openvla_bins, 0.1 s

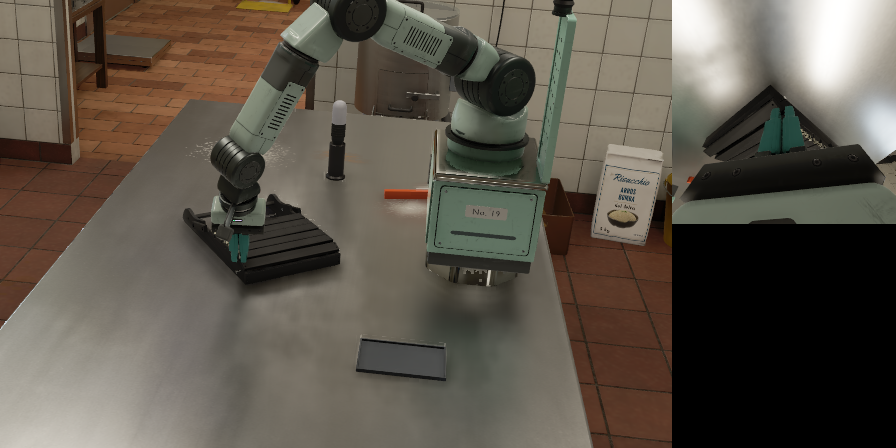R -183 55 1789, -6 73 68, -100 -5 -2, 6. Camera 874, 6 -90 -42

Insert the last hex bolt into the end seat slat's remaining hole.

128 128 128 128 128 128 57
